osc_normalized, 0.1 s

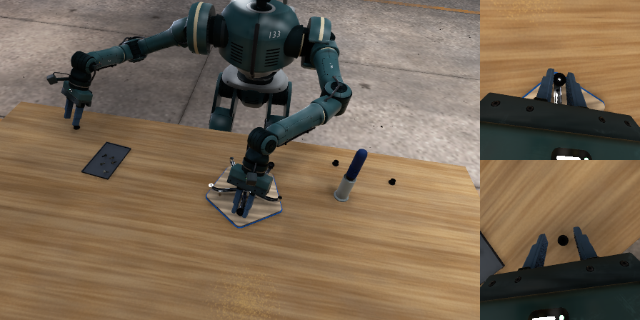R 395 -611 47, 42 -27 -87, -54 -84 0, 46. L 685 42 70, 48 -15 -87, -28 -96 1, 22. Base. Camera 1185 67 808, -68 -5 -73, -15 99 6

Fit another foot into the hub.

[0.000, 0.000, 0.000, 0.000, 0.000, 0.000, 0.16, -0.001, 0.000, -0.001, -0.005, -0.023, 0.000, 0.65, 0.000, 0.000, 0.000]
